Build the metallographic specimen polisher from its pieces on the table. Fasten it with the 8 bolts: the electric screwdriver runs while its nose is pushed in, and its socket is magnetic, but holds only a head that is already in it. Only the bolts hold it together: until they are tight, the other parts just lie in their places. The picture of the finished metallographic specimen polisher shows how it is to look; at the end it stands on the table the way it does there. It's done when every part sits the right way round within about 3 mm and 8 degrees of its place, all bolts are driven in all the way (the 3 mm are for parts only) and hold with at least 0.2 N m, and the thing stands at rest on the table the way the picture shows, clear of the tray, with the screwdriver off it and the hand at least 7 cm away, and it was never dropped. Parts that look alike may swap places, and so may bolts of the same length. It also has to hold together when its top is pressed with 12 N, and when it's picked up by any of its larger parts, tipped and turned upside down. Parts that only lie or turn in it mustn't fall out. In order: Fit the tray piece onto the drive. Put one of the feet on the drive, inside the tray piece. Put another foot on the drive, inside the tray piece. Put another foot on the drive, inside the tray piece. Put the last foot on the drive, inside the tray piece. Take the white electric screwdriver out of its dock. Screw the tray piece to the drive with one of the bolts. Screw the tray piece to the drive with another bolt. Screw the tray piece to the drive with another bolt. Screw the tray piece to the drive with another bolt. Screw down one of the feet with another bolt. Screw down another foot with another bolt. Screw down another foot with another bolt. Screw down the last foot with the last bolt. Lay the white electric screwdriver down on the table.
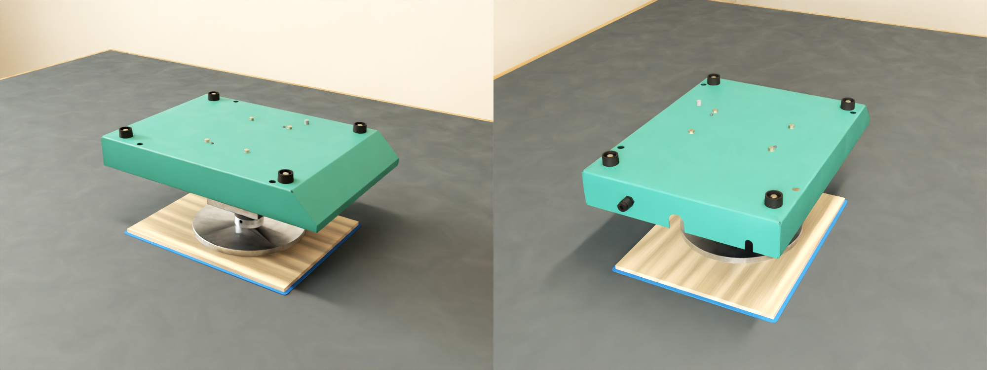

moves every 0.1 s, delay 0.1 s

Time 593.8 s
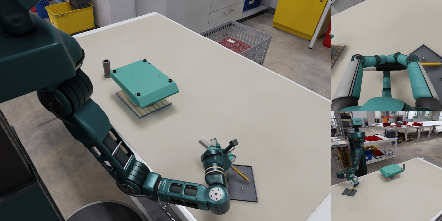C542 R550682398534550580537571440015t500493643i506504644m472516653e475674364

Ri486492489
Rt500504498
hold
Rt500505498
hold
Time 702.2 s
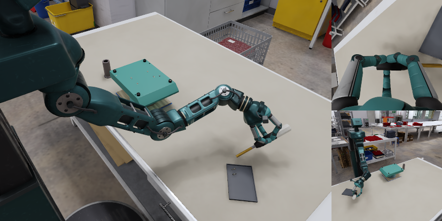C542 R598678407553574460425564519016t500492643i506504644m471517653e494656406

R505511484498501505500
R501509491499501503500
R500506497
R499503500
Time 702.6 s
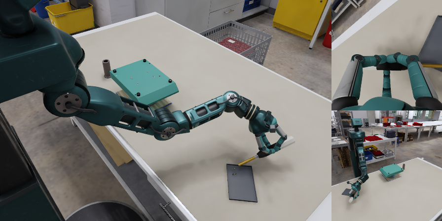C542 R600683400547576456421559518016t500492643i506504644m471517653e498653403

hold
hold
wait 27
R499499499
R497499498
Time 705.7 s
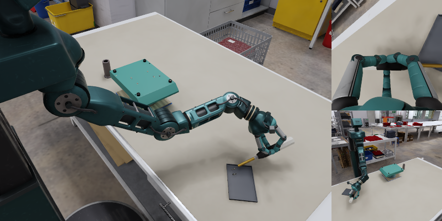C542 R600684400548576456422559518016t500492643i506504644m471517653e498653403

R495500497
R495502498
R497503499
R499503500
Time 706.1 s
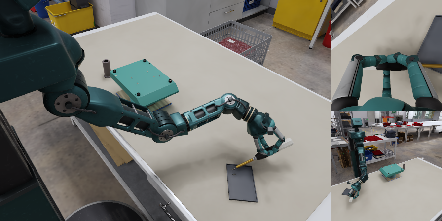C542 R598685399548576456422559518016t500492643i506504644m471517653e496655402

R499502500
hold
R498499499
R497499499
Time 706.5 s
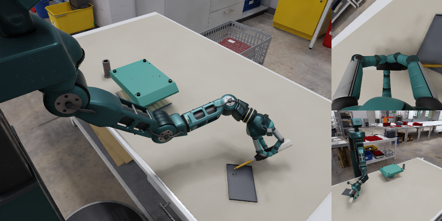C542 R598686399548576456422559518016t500492643i506504644m471517653e496656402

R497499499
R497499500
R495499499
R493500498
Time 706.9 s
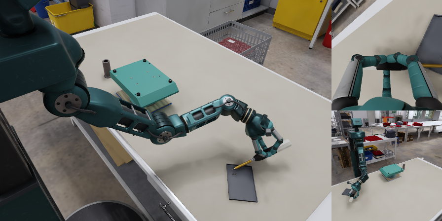C542 R597686399548576456422559518016t500492643i506504644m471517653e495657402

R493500498
R494500498
R496500499
R497499500
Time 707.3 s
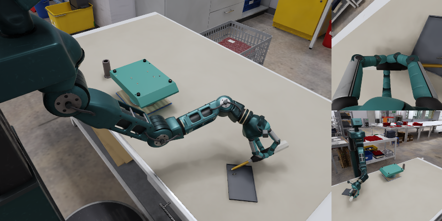C542 R594686398547576456422559518016t500492643i506504644m471517653e492660401

R498498500
R498499500
R498499500
R498498500
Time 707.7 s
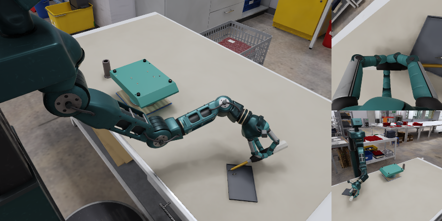C542 R593686398548576456422559518016t500492643i506504644m471517653e492660401

hold
R499498500
hold
hold
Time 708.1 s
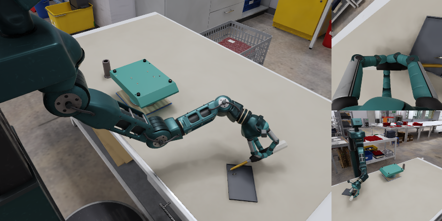C542 R593686398548576456422559518016t500492643i506504644m471517653e491661401

R500498500
R501497500
R505495501
R509492503
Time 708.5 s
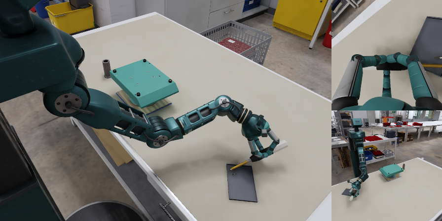C542 R593685398547576456422559518016t500492643i506504644m471517653e491660401

R509492503
hold
R501498500
hold
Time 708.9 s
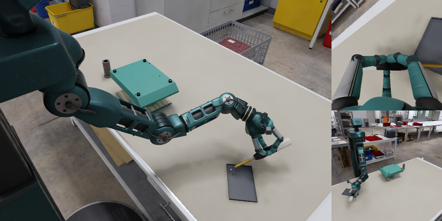C542 R596683399547576456422559518016t500492643i506504644m471517653e494657402

hold
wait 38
R499499501500499500500
R498499503500498500500
R497500505500495500500
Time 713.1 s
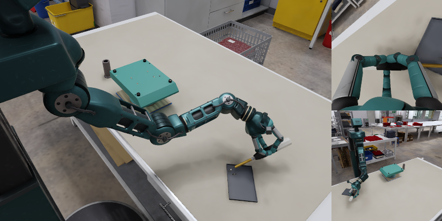C542 R596683399548576456421559517016t500492643i506504644m471517653e494657402

R496500509500491500500
R494500512500489500500
R494499514500487500500
R494500514500486500500
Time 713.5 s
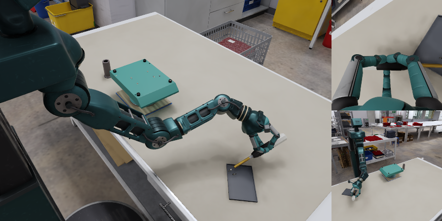C542 R594684403553576463420559506016t500492643i506504644m471517653e490661401

R493499513500487500500
R494499512500488500500
R496499509500491500500
R497499504500495500500
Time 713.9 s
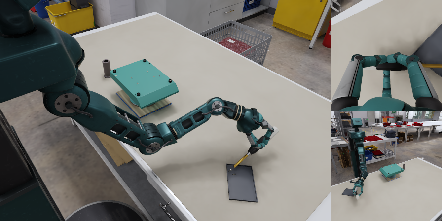C542 R592684409559576474420559491016t500492643i506504644m471517653e485666398

R498498502
hold
hold
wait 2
R500499500
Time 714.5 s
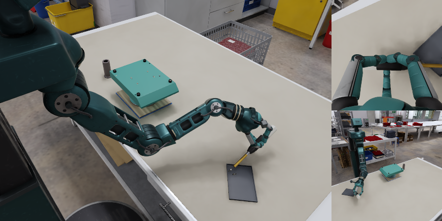C542 R592684410560576475420559489016t500492643i506504644m471517653e484667398

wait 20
R499499499
R497500498
R495501498
R495502498
R497503498
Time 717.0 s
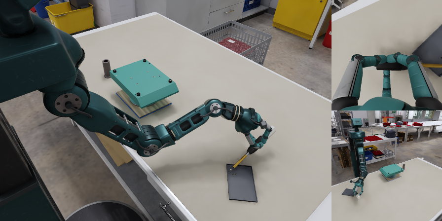C542 R591684409560576475420559489016t500492643i506504644m471517653e483668397

R498503499
R499503500
R498501500
R498500499
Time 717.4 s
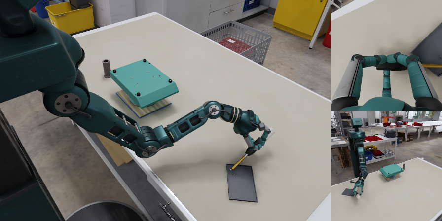C542 R590686409560576475420559489016t500492643i506504644m471517653e482669397

R498499499
R498499499
R498499499
hold
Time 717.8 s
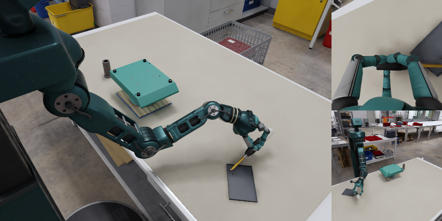C542 R589686409560576475420559489016t500492643i506504644m471517653e482669396

R498499499
hold
R498498500
R498498500
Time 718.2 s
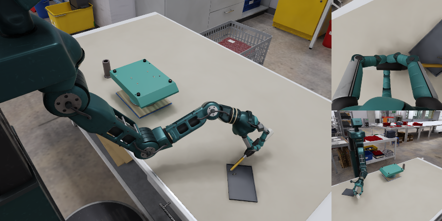C542 R589686408560576475420559489016t500492643i506504644m471517653e481670396

hold
hold
R500498500
R501497500
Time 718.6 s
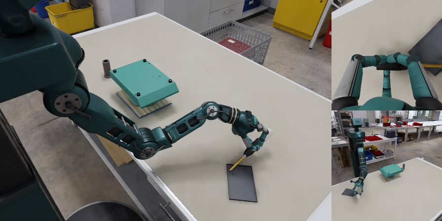C542 R588686408560576475420559489016t500492643i506504644m471517653e481670396

R501496501
R503495502
R507493505
R508493506
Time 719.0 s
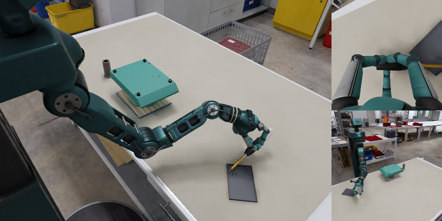C542 R589685409560576475420559489016t500492643i506504644m471517653e482669396

R505496504
hold
hold
hold
